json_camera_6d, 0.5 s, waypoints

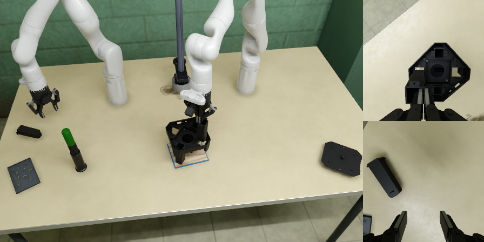R -584 -46 1418, 1 68 73, 71 -52 48, 56. L 68 -15 1213, 1 68 73, -87 -35 34, 2. Camera 1121, -1 -68 -73
{"right": {"position": [-0.584, -0.046, 1.418], "rotation": [-0.707, -0.510, 0.490, 0.707, -0.523, 0.476], "gripper": 0.056}, "left": {"position": [0.068, -0.015, 1.213], "rotation": [-0.485, 0.644, -0.592, -0.875, -0.347, 0.338], "gripper": 0.002}}

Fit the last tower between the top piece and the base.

{"right": {"position": [-0.635, -0.049, 1.456], "rotation": [-0.955, -0.208, 0.209, 0.295, -0.699, 0.651], "gripper": 0.056}, "left": {"position": [0.068, -0.015, 1.213], "rotation": [-0.484, 0.644, -0.592, -0.875, -0.347, 0.339], "gripper": 0.000}}
